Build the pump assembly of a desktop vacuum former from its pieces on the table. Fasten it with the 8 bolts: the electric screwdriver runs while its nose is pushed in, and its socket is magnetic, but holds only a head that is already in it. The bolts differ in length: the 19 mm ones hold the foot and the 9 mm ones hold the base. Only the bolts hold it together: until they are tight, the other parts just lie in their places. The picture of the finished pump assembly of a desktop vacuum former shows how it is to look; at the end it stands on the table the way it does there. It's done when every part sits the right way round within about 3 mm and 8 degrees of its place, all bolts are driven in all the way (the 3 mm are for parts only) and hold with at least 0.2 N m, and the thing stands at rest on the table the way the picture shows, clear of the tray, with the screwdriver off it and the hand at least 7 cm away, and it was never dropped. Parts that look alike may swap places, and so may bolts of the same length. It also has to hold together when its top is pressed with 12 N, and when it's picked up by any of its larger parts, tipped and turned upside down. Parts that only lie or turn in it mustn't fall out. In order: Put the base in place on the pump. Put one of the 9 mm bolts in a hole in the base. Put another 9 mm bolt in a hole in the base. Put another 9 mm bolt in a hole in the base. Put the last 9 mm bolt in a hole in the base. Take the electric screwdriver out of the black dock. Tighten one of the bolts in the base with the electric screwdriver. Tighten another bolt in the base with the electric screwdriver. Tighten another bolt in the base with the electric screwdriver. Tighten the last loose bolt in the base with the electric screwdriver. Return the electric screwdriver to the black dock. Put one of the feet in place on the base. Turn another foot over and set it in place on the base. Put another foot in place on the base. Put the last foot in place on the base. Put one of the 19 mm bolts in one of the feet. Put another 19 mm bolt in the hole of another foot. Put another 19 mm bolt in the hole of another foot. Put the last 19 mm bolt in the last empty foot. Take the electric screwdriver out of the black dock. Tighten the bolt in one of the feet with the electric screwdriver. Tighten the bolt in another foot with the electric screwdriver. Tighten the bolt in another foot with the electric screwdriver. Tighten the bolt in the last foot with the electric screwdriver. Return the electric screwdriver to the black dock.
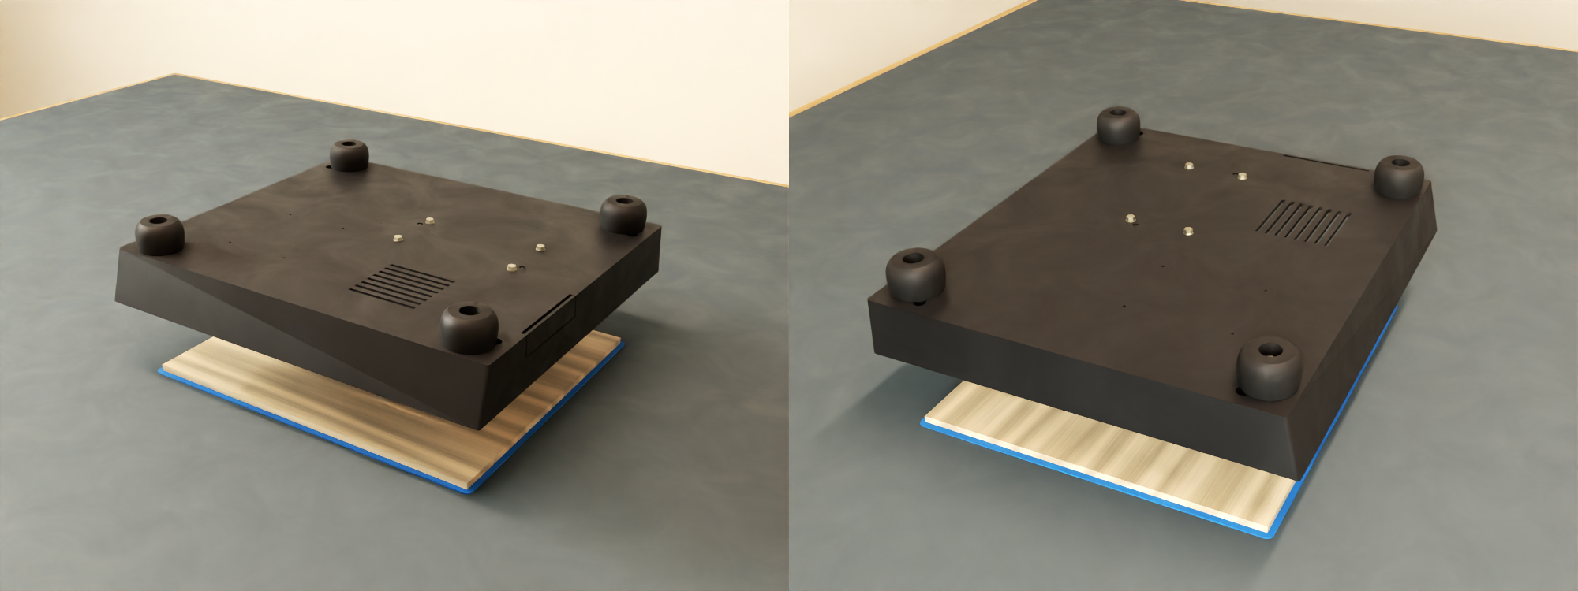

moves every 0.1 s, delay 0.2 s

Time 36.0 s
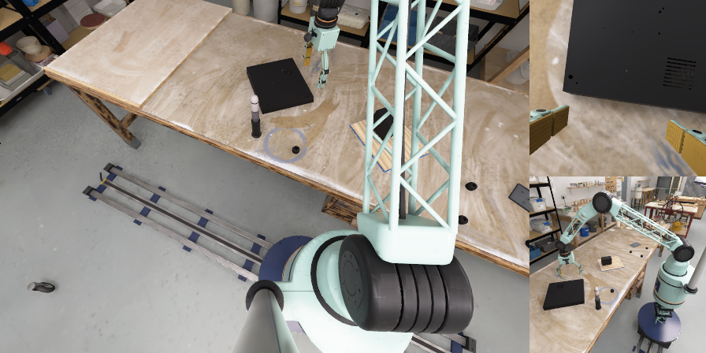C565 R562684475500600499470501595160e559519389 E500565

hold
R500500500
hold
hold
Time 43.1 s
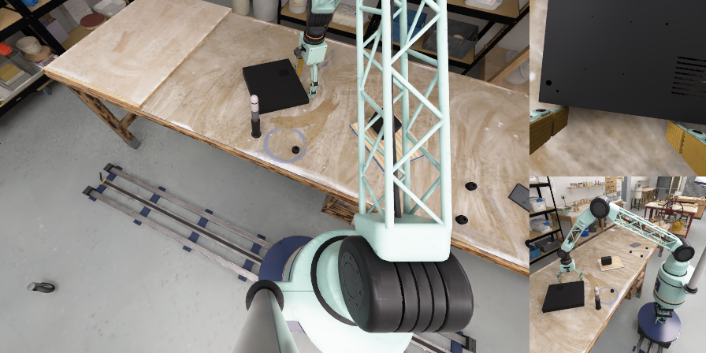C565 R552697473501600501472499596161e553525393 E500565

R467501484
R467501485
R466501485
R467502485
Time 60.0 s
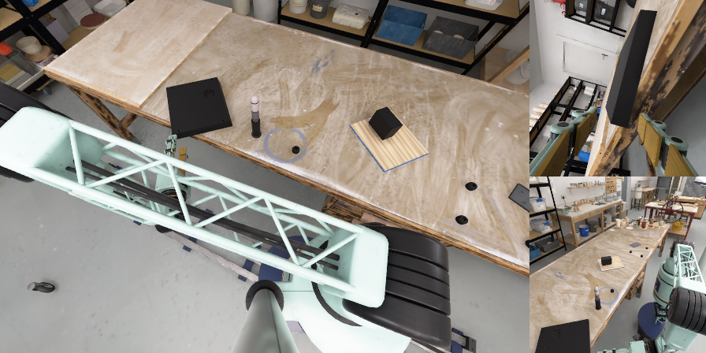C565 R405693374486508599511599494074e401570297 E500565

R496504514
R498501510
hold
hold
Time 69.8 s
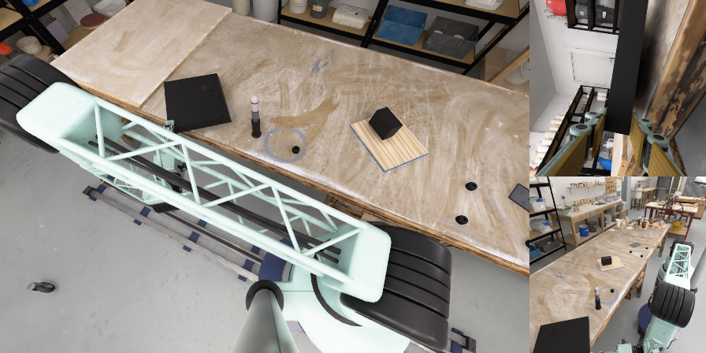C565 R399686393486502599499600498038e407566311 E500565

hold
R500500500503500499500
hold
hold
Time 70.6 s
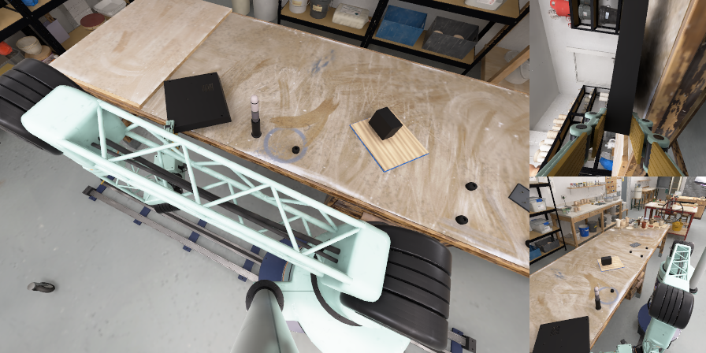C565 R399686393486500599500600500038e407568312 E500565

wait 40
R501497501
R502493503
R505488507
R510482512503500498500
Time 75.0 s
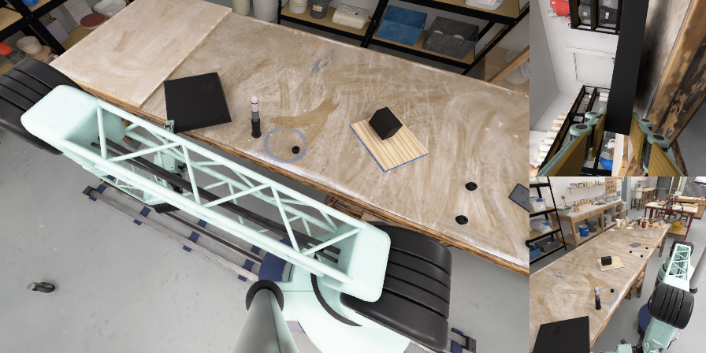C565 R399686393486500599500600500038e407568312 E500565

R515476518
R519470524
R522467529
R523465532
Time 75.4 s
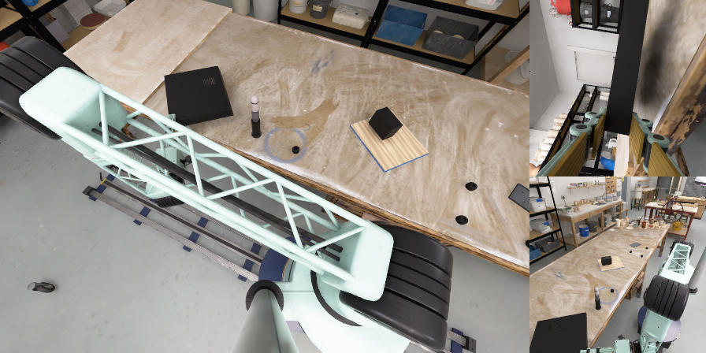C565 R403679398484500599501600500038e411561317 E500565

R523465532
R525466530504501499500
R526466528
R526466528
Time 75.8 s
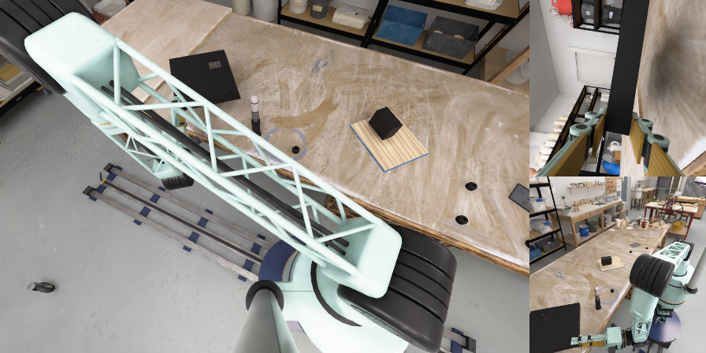C565 R412665410484501599501600500038e422547329 E500565

R526465528505502499500
R527466526
R527467524
R528466523
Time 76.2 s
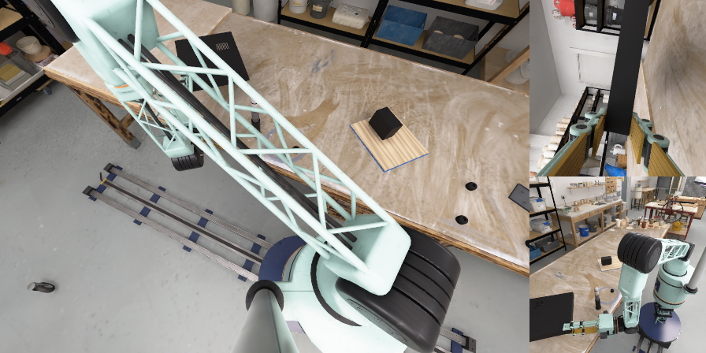C565 R423651422484500599501600501038e435534340 E500565

R528466523
R529466523
R530467523505502499500
R533468523
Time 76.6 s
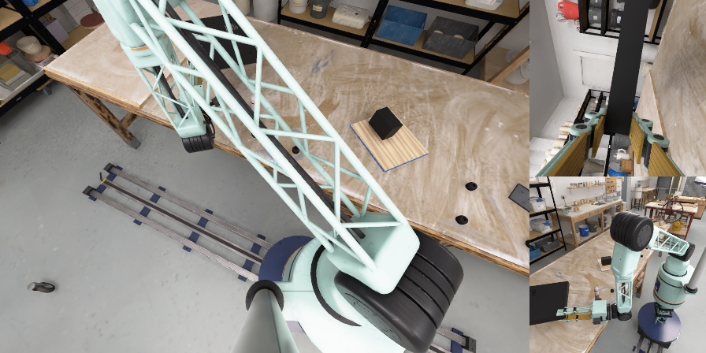C565 R434638432483499599501600501038e450520347 E500565

R534469522
R535468521
R536469520503501499500
R537471519504501499500
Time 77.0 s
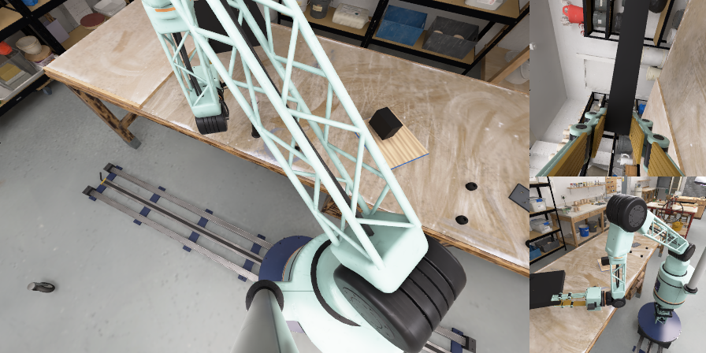C565 R448625441484497599502600503038e466509352 E500565

R539474519
R541479518504501499500
R544484517
R546488516
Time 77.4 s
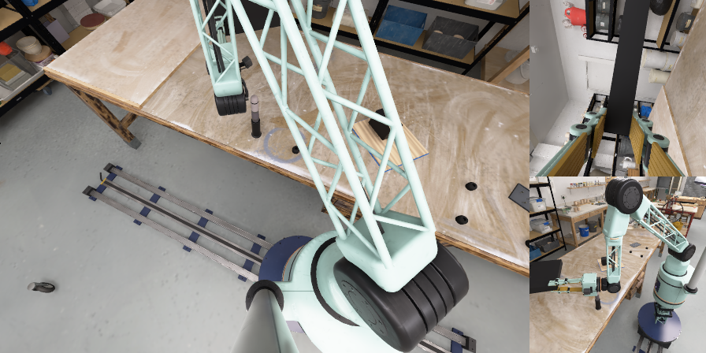C565 R463613449483497598502600503038e484498356 E500565

R547493515
R548498514503501500500
R548501512
R550503510
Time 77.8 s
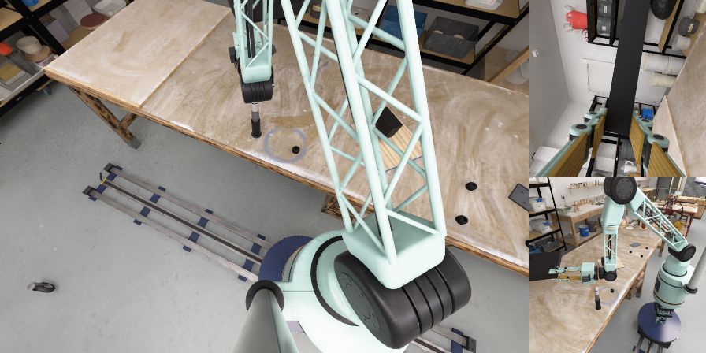C565 R482608456482497598502600504038e502493362 E500565

R550505507
R550508504502502499500
R550510501
R550511500
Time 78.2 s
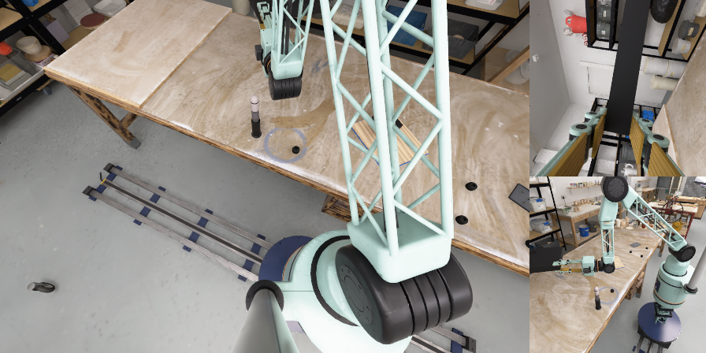C565 R503609460481496598501600504038e520495369 E500565

R550511499
R550511497502501499500
R550510494
R549511493
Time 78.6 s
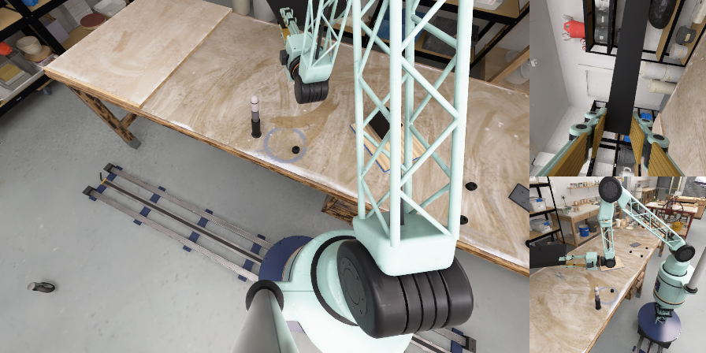C565 R524614460481496598501600504038e539499376 E500565

R546512491
R546514489
R546513487503501499500
R546513485
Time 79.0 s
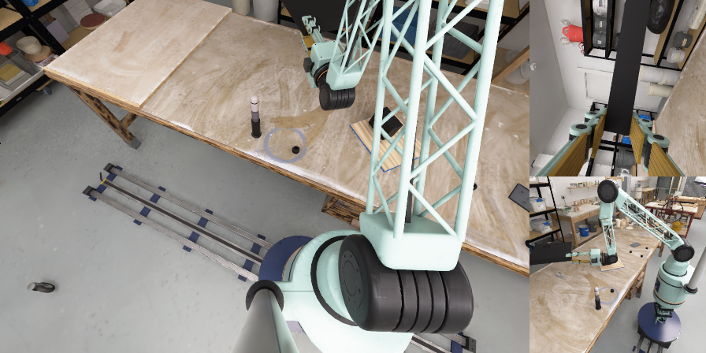C565 R544619457481497598502600504038e560504380 E500565

R545513483
R545512481501501500500
R545512480
R545512479
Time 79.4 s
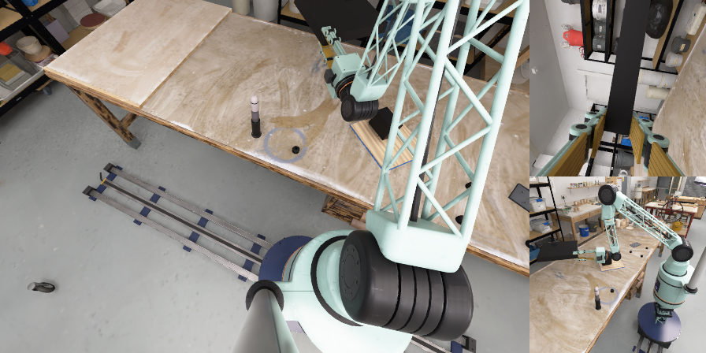C565 R563625450480496598502600505038e582512382 E500565

R544513477503501499500
R542513475
R541512473
R538512470501500499500
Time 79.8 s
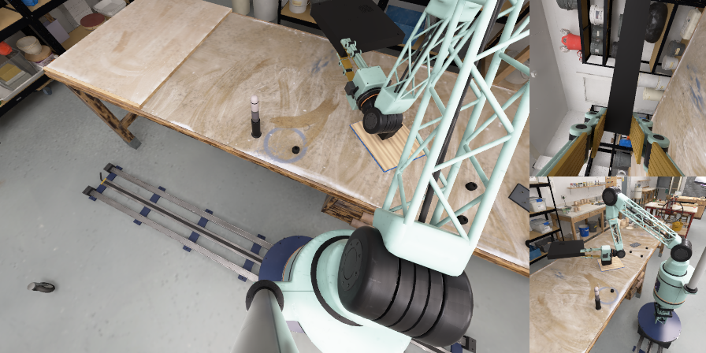C565 R581631441480496598502600504038e606518378 E500565

R536512468
R533512467
R532513467
R532512465
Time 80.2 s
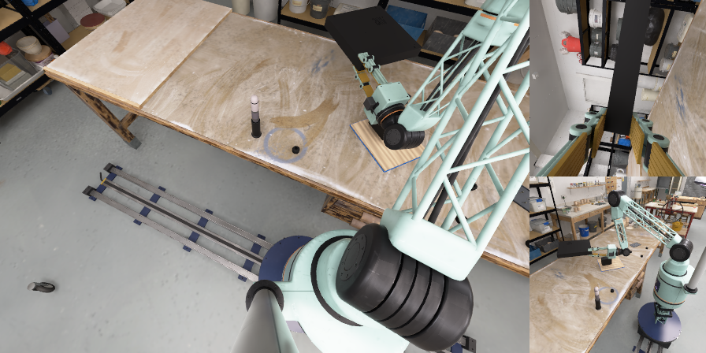C565 R597636428478496598502600504038e630525370 E500565

R531512462502500500500
R529512461
R527512461502500499500
R524513460
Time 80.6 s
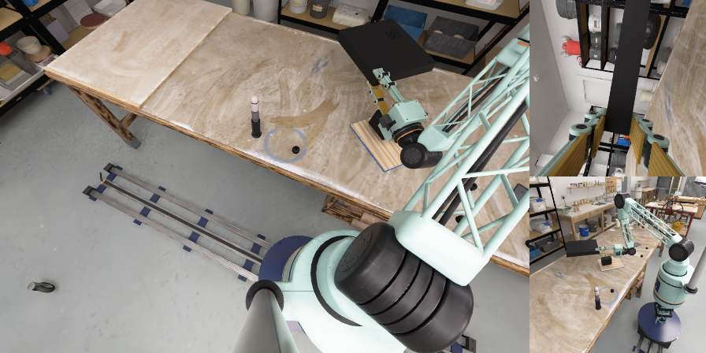C565 R610642413478496598501600504038e652532358 E500565

R523513458502500499500
R521514456
R519514455
R516514455
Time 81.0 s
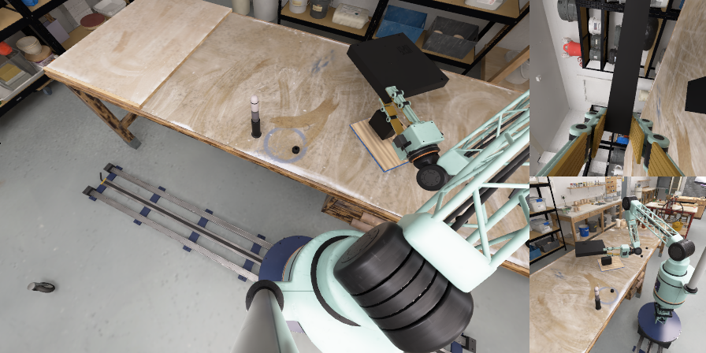C565 R621647396478496597502600505038e673541341 E500565

R514513455
R512514453501499499500
R510514453
R507513454
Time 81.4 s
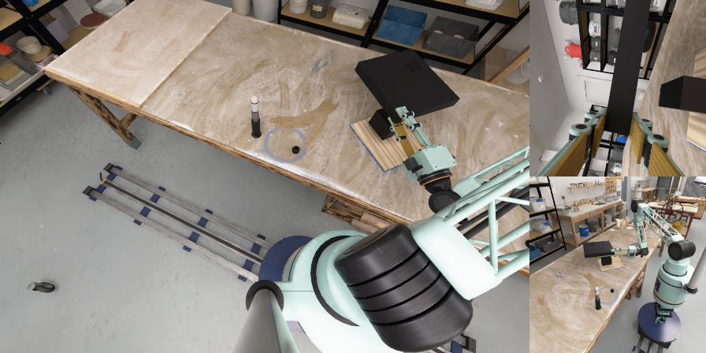C565 R628653377478496597502600505038e691550319 E500565

R504513457
R502513461
R501514468
R502514478502498499500
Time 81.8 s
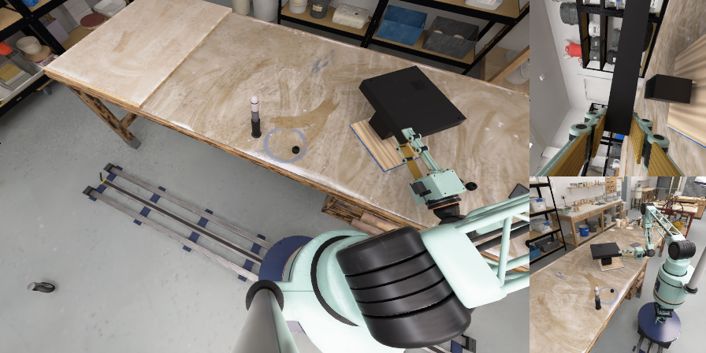C565 R631659357477496597502600505038e704559292 E500565

R501514486
R500514491
R500515494
R499515497
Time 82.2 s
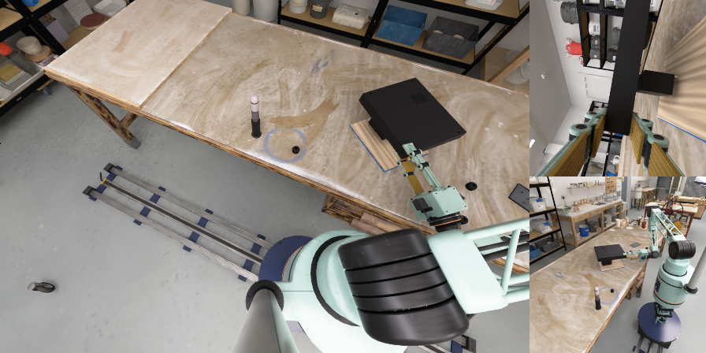C565 R631665347475495597501600505038e710566277 E500565

R499515499
R500515500
R501515500
R500513500
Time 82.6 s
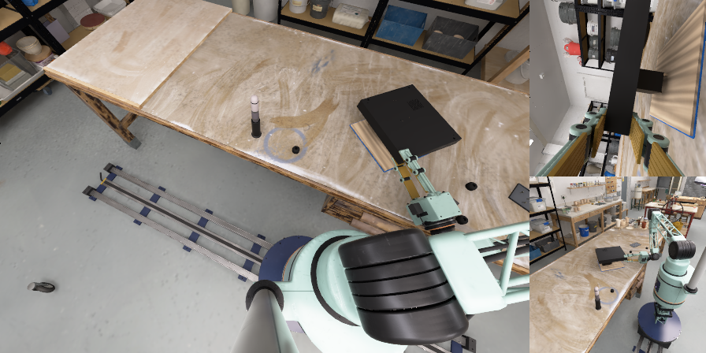C565 R631671345476496597501600505038e712574274 E500565

R500509499
R500505499
hold
hold
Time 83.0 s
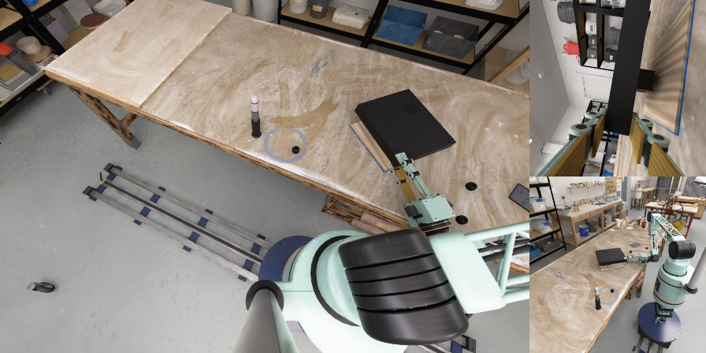C565 R631677345476496597501600505038e712580274 E500565

hold
hold
R500499501502499500500
hold
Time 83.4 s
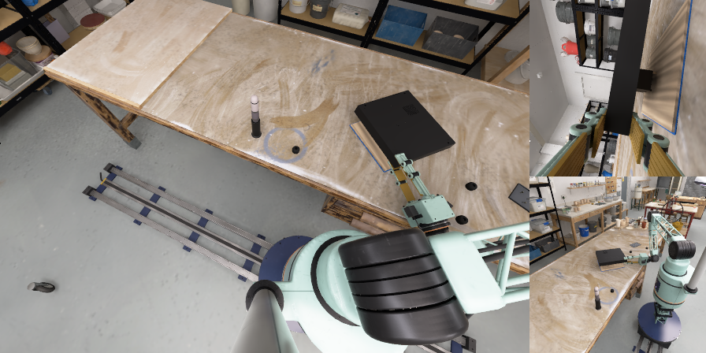C565 R632678345476497597502600504038e712580274 E500565

R500499500
hold
hold
hold
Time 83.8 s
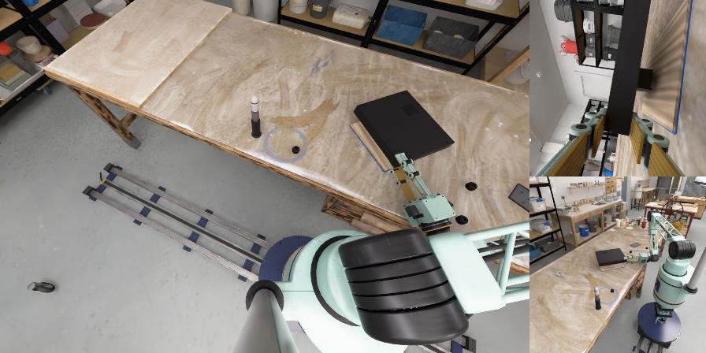C565 R632678345475497597501600503038e712579274 E500565

hold
hold
hold
hold
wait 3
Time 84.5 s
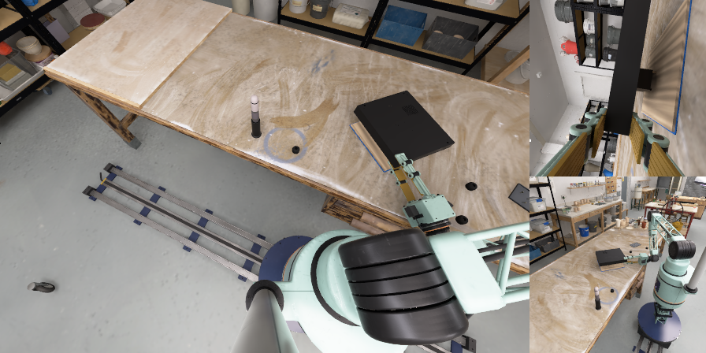C565 R632678345475497597501600503038e712579274 E500565

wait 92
R499502500503498498500
R498505499503497497500
hold
R499501500
hold
hold
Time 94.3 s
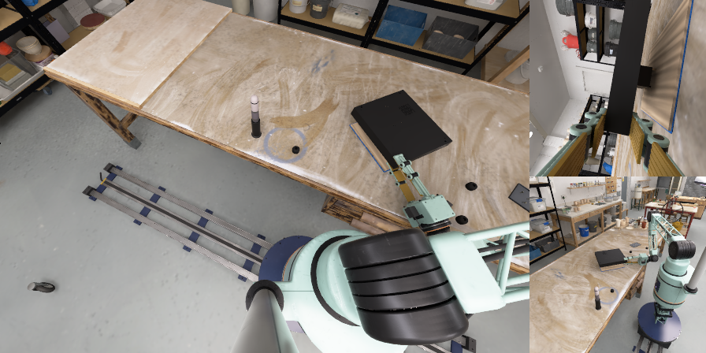C565 R631679345471496596502600505038e712580274 E500565

hold
hold
hold
hold
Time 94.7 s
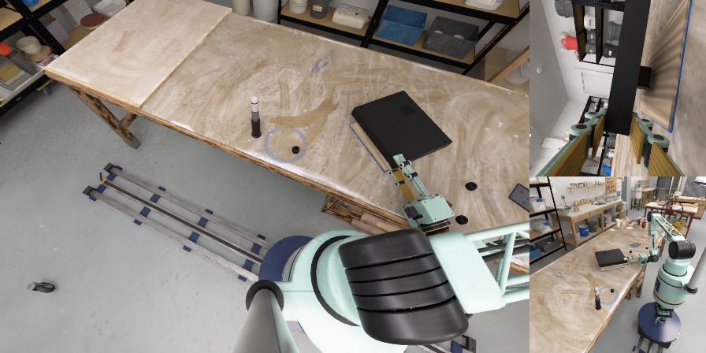C565 R631679345472497596502600504038e712580274 E500565

hold
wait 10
R500500500
R500501500
R500502500
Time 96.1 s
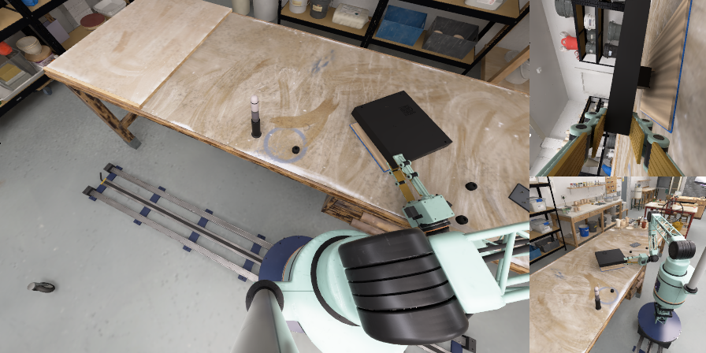C565 R631679345472497596503600504038e712580274 E500565

R500503500
R500503500
hold
R500499500502500500500
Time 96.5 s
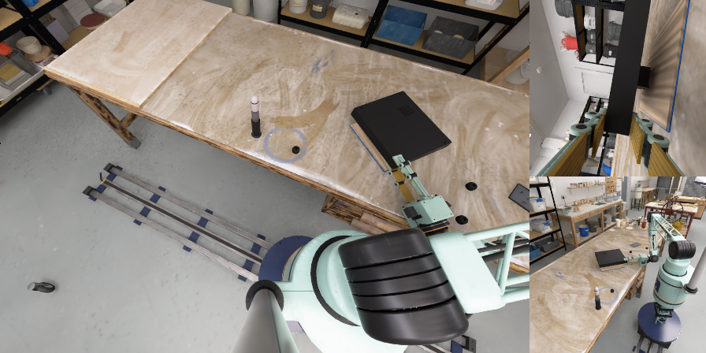C565 R631680345472497596502600504038e712581274 E500565

R500499500500500500500
hold
hold
R500500500501500500500
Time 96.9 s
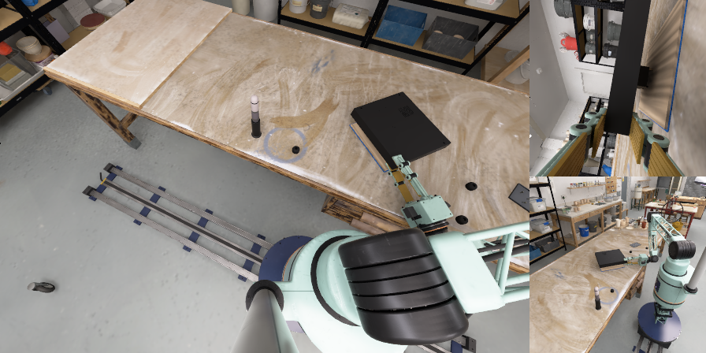C565 R631681345473497596502600503038e712581274 E500565

hold
hold
hold
hold
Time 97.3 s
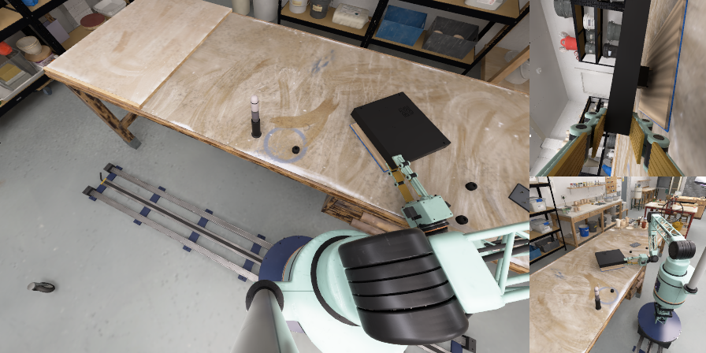C565 R631681345473497596502600503038e712581274 E500565

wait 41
R500500500498500501536
hold
hold
hold
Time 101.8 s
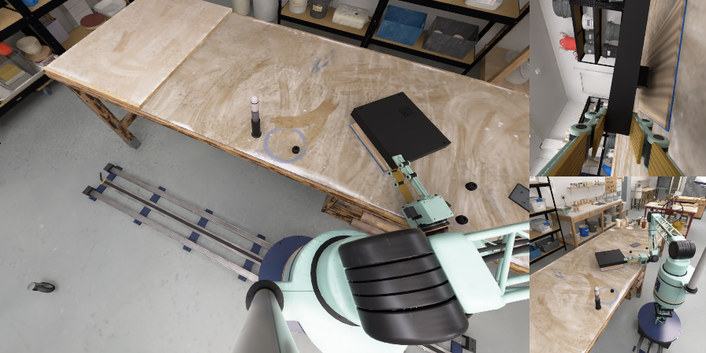C565 R631680345472498596501600502040e712580275 E500565

hold
hold
hold
hold
hold
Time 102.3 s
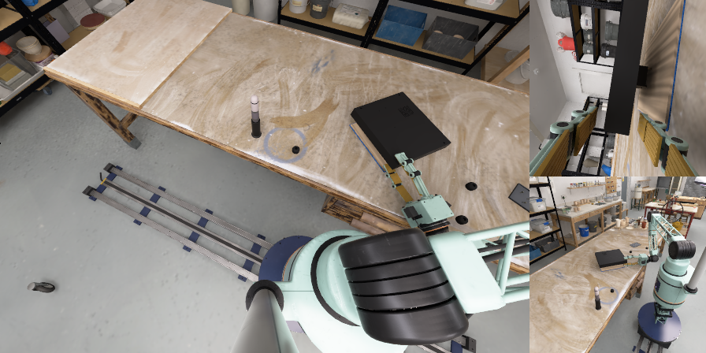C565 R631681345473499596501600502075e712580274 E500565

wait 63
E498500
E481500
E453500
E424500
E409500
E416500
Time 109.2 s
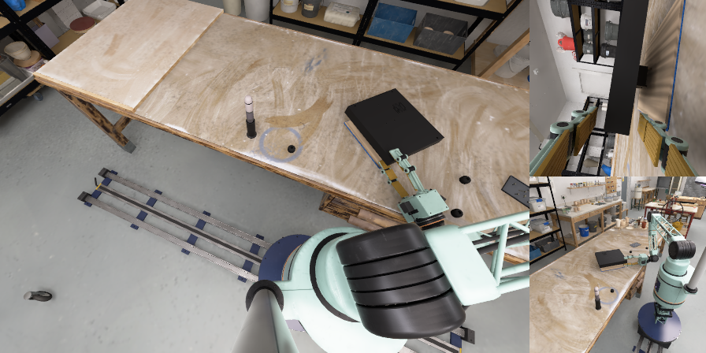C565 R623681353466499594501600502075e709580288 E496565

E443500
hold
hold
hold
